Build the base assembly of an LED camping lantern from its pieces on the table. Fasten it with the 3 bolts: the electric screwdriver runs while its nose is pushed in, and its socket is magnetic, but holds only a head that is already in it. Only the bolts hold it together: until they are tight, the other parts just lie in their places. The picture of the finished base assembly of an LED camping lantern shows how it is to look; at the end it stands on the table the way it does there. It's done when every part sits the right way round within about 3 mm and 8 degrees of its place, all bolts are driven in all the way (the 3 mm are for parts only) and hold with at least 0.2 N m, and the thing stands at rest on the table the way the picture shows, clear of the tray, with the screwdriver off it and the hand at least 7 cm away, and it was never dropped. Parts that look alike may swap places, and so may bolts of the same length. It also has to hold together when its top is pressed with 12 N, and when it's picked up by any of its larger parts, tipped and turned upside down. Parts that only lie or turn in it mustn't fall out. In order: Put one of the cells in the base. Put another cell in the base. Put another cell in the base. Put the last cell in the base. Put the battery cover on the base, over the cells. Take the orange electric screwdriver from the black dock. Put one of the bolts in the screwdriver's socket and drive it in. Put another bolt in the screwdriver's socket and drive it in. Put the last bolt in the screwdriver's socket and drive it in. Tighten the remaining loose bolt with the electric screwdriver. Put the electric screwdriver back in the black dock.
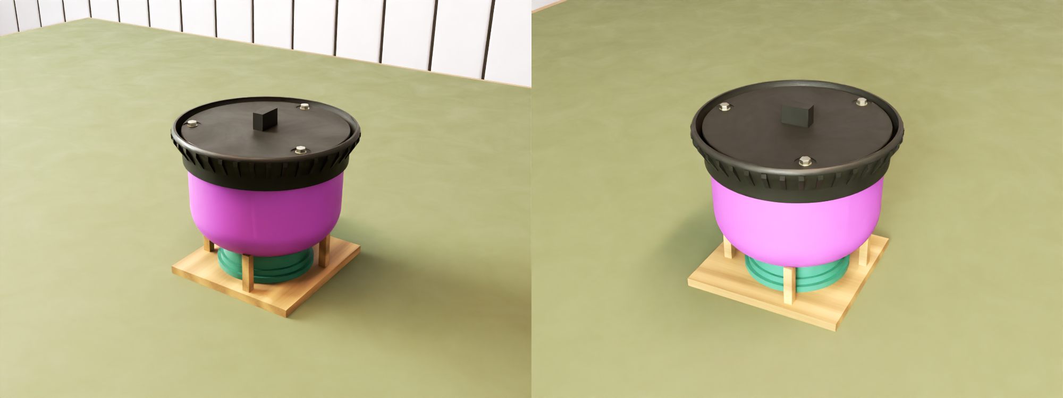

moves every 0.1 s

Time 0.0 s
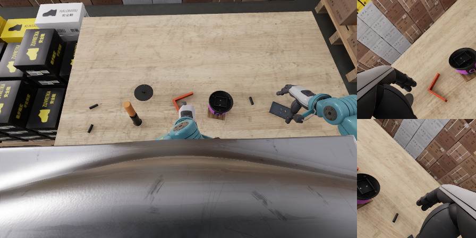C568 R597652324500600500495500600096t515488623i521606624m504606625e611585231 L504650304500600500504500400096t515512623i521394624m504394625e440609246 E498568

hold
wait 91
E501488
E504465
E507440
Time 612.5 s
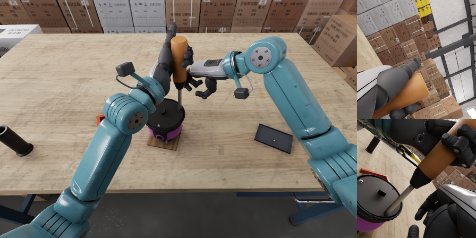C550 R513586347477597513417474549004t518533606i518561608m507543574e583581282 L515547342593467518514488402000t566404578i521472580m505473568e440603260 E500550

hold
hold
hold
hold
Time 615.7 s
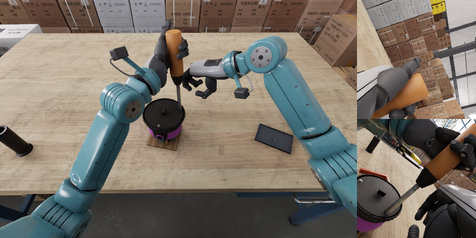C550 R511587350477597513417474549004t518533606i518561608m507543574e581581285 L510547352589462524513472405000t565404578i520472580m504474568e439601267 E500550

L487505522486500493500e490492512
L489506519488500494500e490493511
L492505515491499495500e490493509
L496501508495499497500
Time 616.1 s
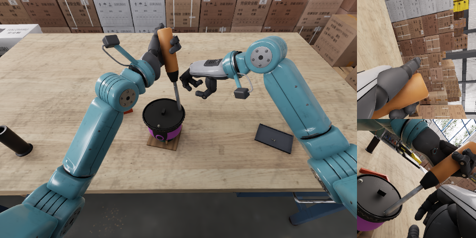C550 R511587350477597512417474549004t518533606i518561608m507543574e581581285 L505548360586459530510456411000t565404578i520472580m504474568e435598272 E500550

L498498502498500499500e493496504
L500494500e492496505
L500492500
L500491500
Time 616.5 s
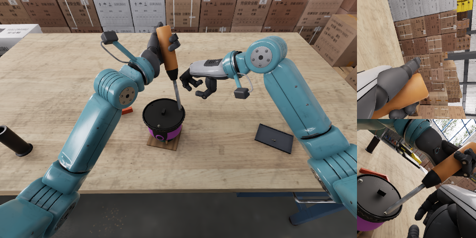C550 R511587350477597512417474549004t518533606i518561608m507543574e582581285 L505547361585458531509453412000t565404578i520472580m504474568e433596274 E500550

L500492500
hold
hold
hold
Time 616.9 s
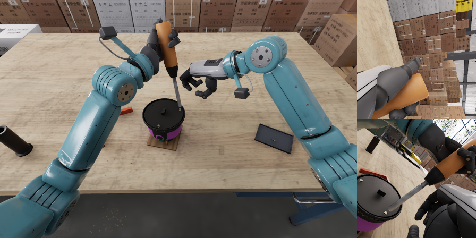C550 R511587350477597512417474549004t518533606i518561608m507543574e581581285 L505545361585458531509453412000t565404578i520472580m504474568e433596275 E500550

hold
hold
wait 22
L500499499
hold
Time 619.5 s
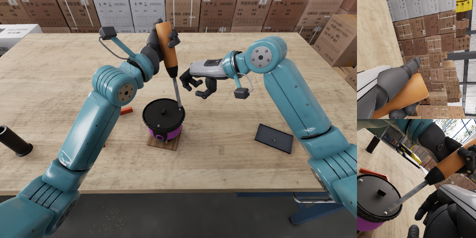C550 R511587350477597512417474549004t518533606i518561608m507543574e581581285 L505545361585458531509453412000t565404578i520472580m504474568e433596275 E500550

hold
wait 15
L500494500
L500488500e498494506
L500482500e495491510
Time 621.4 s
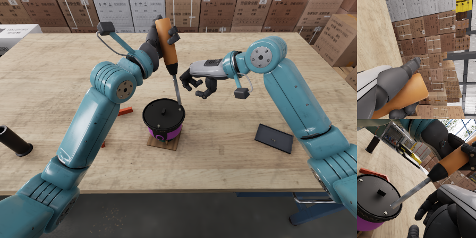C550 R511587350477597512417474549004t518533606i518561608m507543574e581581285 L505542361585458531509453412000t565404578i520472580m504474568e433595276 E500550

L500481500e492488512
L501483500
L501486500
L500491500
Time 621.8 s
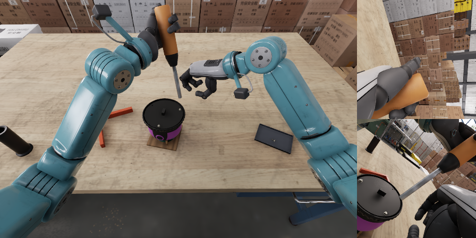C550 R511587351477597512417474549004t518533606i518561608m507543574e581581285 L505536361585458531509453412000t565404578i520472580m504474568e432591280 E500550

L500496500e497497503
hold
hold
hold
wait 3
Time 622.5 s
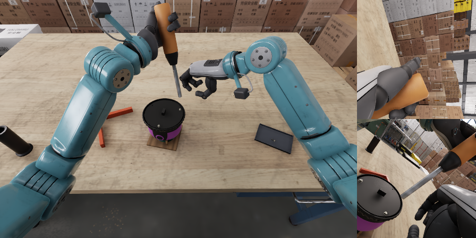C550 R511587350477597512417474549004t518533606i518561608m507543574e581581285 L505536361585458531509453412000t565404578i520472580m504474567e431590280 E500550

B499498501
B497492505
B494481512
B491469519
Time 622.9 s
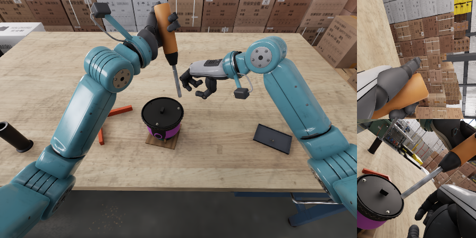C550 R513586347478597513417474549004t518533606i518561608m507543574e583580281 L507535358585458531508453412000t565404578i520472580m504474567e433590278 E500550

B488459525
B485450530
B483444535
B482440538
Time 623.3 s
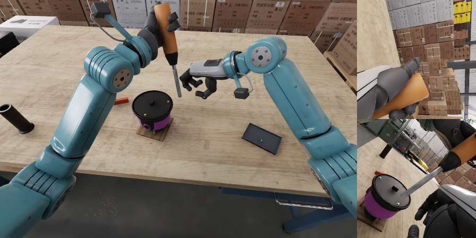C550 R513588350477597512416474547004t518533606i518561608m507543574e582582286 L506537361585458533511453412000t565404578i520472580m504474567e432591281 E500550

B482438538
B483438538
B483440537
B484445534
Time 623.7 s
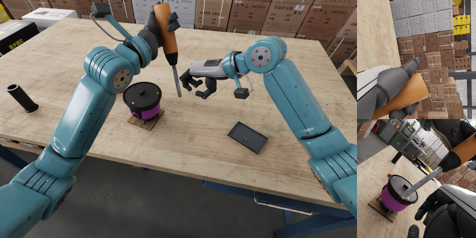C549 R512588349477597512416474549004t518533606i518561608m507543574e580582284 L505537360585458531509453412000t565404578i520472580m504474567e429591281 E500550

B486452530
B488460525
B491470519
L499499500 B494480513
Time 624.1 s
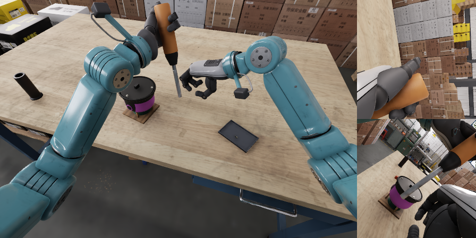C550 R511587349477597512417474549004t518533606i518561608m507543574e580582284 L505536360585458531509453412000t565404578i520472580m504474567e430591280 E500550

hold
hold
hold
hold
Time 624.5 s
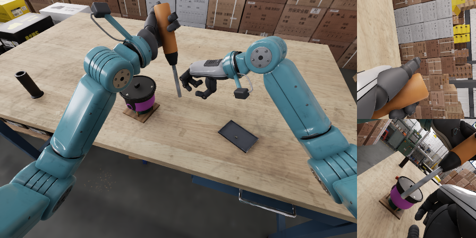C550 R511587349478597512417474549004t518533606i518561608m507543574e581582283 L504536360585458531509453412000t565404578i520472580m504474567e431591279 E500550

hold
hold
hold
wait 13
R501501500500499499500 L499499499
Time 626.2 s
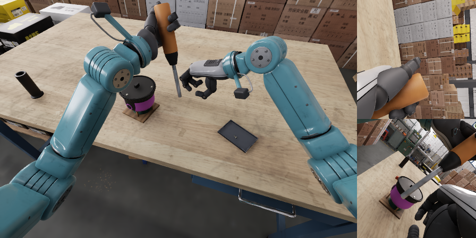C550 R511587349477597513417474549004t518533606i518561608m507543574e581582284 L504536360585458531509453412000t565404578i520472580m504474567e430591279 E500550

R506504499498496496500 L493496496502500502500
R512508497495492493500i500499499 L484492493505500504500
R516511496494488490500 L474490489508500506500
R518513496493486490500 L468490484511500507500
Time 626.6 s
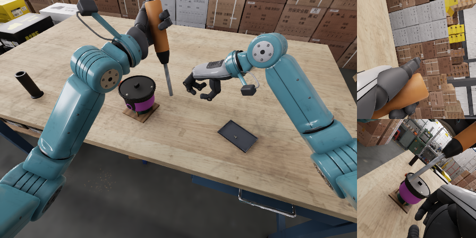C550 R515590348484598507411482543004t518533606i518561608m507543574e582578286 L500534358587459529510458410000t565404578i520472580m504474567e423590278 E500550

R519514495493485490500t500502499i500498499m499500499 L463491481513501508500
R520515494492485491500t501504498i501496498m500500497 L462492480513501508500e447487484
R521515495492485492500t501506497i501494497m500500497 L465493482512501508500
R522516495492485494500t500504499i500497499m500500497 L472495485510500507500
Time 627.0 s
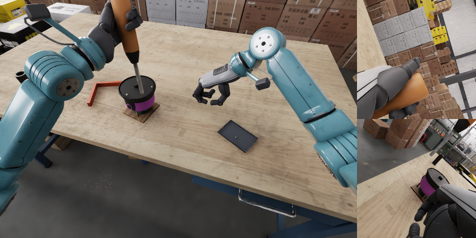C550 R525597345499600493402500521000t518537604i519557606m506543572e582573289 L483531349591465521514479403000t565404578i520472580m504474567e404586272 E500550

R523517494492484496500i500498500m500500497 L479497489508500505500
R525518494491484497500t499496503i499504503m500500502 L486498492505501504500
R526519494491484499500m500500502 L492498496503501502500
R528521494491484501500
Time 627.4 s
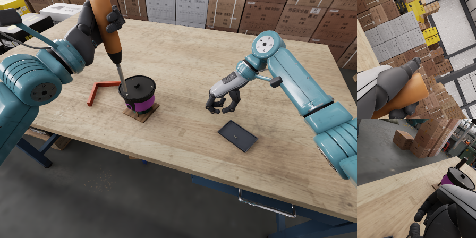C550 R534603343505598482400505500000t518537606i519557607m507543571e581570291 L477530346593468518515487402000t565404578i520472580m504474567e394582268 E500550

R529523493492485503500t500499500m500500502
R527523493494487505500
R522522494496490506500
R517520496497492505500m500501501
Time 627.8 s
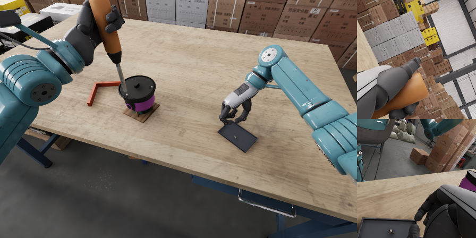C550 R546614339503596472402497478001t517535606i518560608m507543573e579568292 L476530345593468518514488402000t565404578i520472580m504474567e394582267 E500550

R510517497
R504513499
R502508499500500500500
hold
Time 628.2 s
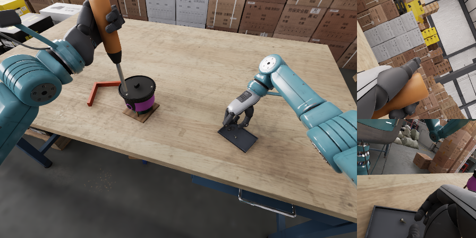C550 R549620338501596471403494475002t517535606i518560608m507544574e577568293 L476530345593468518514488402000t565404578i520472580m504474567e394582268 E500550

hold
R500500500
hold
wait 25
R500501499
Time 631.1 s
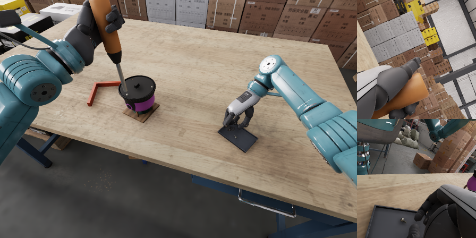C550 R549620338501596471403494475002t517535606i518560608m507544574e577568293 L476530345593468518514488402000t565404578i520472580m504474567e394582268 E500550

R499502498
R499502497500501500500
R500502496
R500503495500501500500
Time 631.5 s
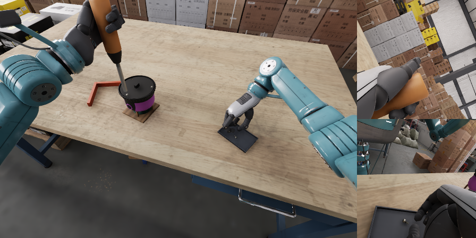C550 R549621337501596471403494476002t517535606i518560608m507544574e579570292 L476530345593468517514488402000t565404578i520472580m504474567e394582268 E500550

R499503496500502500500
R499503496
R500503496
R500503497500501500500
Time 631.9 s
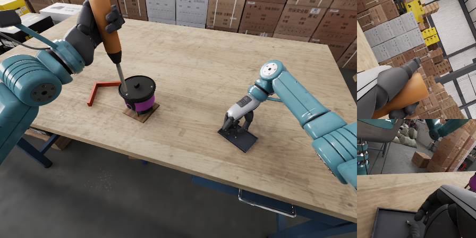C550 R548622335501596471403494477002t517535606i518560608m507544574e581573290 L476530345593468517514488402000t565404578i520472580m504474567e394582268 E500550

R499504497
R499504497500501500500
R500504498
R500504499
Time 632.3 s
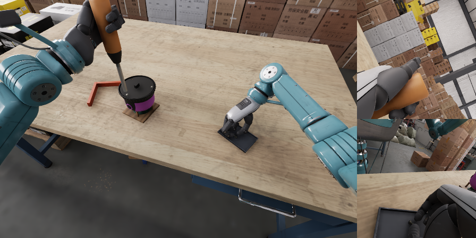C550 R548624335501596471403494479002t517535606i518560608m507544574e582574288 L476530345593468518514488402000t565404578i520472580m504474567e394582268 E500550

R500504499
R500505499
R500500500
hold
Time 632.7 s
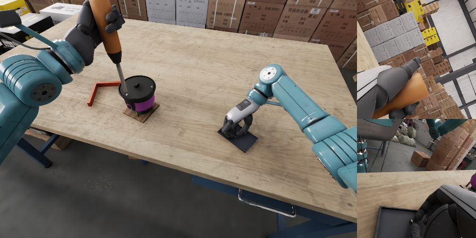C550 R548624335501596471403494478002t518535606i518560608m507544574e581574288 L476530346593468518514488402000t565404578i520472580m504474567e394582268 E500550

Rt500499501
hold
R500500499
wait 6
R500502500
R500503500
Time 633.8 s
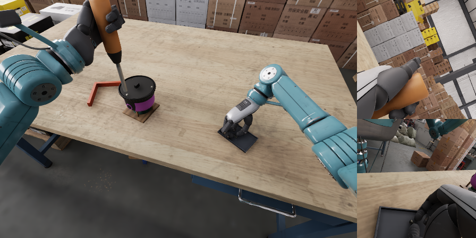C550 R548624334501596471403494478002t518535606i518560608m507544574e582574288 L476530345593468518514488402000t565404578i520472580m504474567e394582268 E500550

R500503499t500499501
R500503499
hold
Rt500501502i501497500
Rt500503501i501495500
Ri501495500
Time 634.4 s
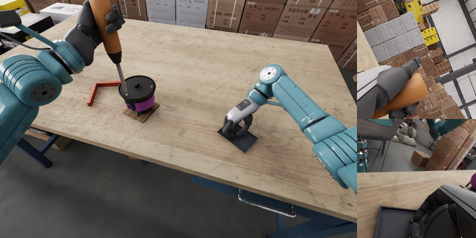C550 R548625335501596471403494478000t518537606i519556608m507544574e582574288 L476530346593468518514488402000t565404578i520472580m504474567e394582268 E500550

Rt499503501i500495500
Ri500495500
Rt499501501
R499500500t499498500i500499499
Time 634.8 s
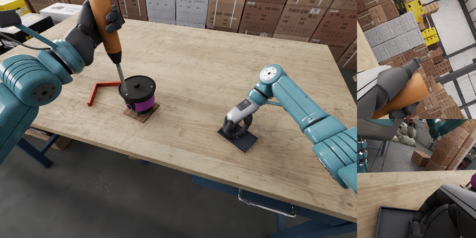C550 R548624335501596471403494478000t518539606i519552609m507544574e582574288 L476530346593468518514488402000t565404578i520472580m504474567e394582268 E500550

Rt500500499i501498498m500500499
Rm500500497
R500501499t500502500i500497499
R500500499m500500497
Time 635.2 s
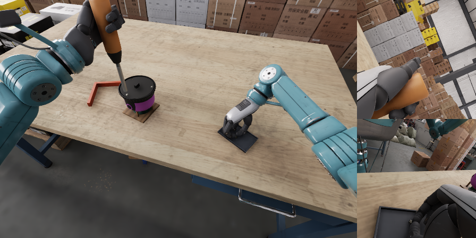C550 R548624334501596471403494478000t518538606i519551608m507544571e582575288 L476530345593468517514488402000t565404578i520472580m504474567e394582268 E500550

R501497500i500498499m500500497
R501495500t500502499
R500493500
R500492500
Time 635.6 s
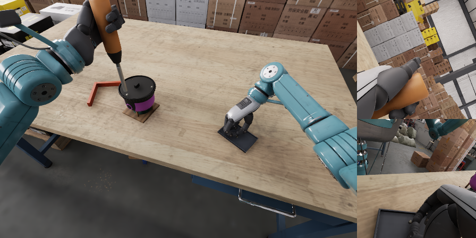C550 R548622334501596471403494478000t518538606i519551608m507544569e582574288 L476530345593468517514488402000t565404578i520472580m504474567e394582268 E500550

R502492501m500500499
R503492502
R502494503
R502496502
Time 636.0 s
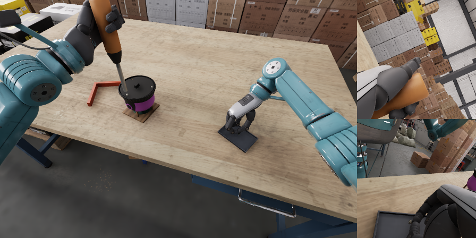C550 R549620335500596471403494479000t518538606i519551608m507544568e583573289 L476530345593468518514488402000t565404578i520472580m504474567e394582268 E500550

R501498501
hold
hold
R500500500
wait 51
R500498500 L502499500500500500500
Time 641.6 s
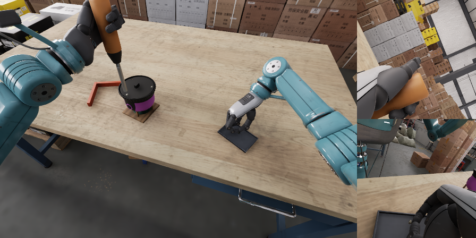C550 R549619336501596471403494478000t518538606i519551608m507544568e582573289 L476530345593468518514488402000t565404578i520472580m504474567e394582268 E500550

R498490501500501500500 L510496502503501496500
R496482503499503501500 L519493504506501491500
R491480507496508503500 L526493506508502486500
R486482511494513504500 L528494506508502484500
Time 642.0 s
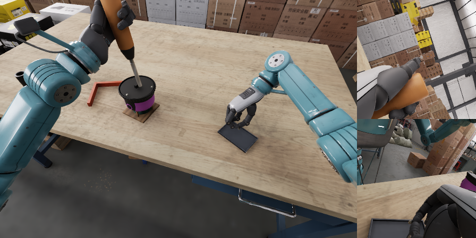C550 R547613337497595469402492484000t518538606i519551608m507544568e582571290 L483527347588455513511494401000t565404578i520472580m504474567e405589270 E500550

R483484513493516505500 L530496506509502484500
R483487512492516505500 L530498507509502484500
R483489513491516506500 L529504507509502484500
R483490513491516506500 L526510507508502486500
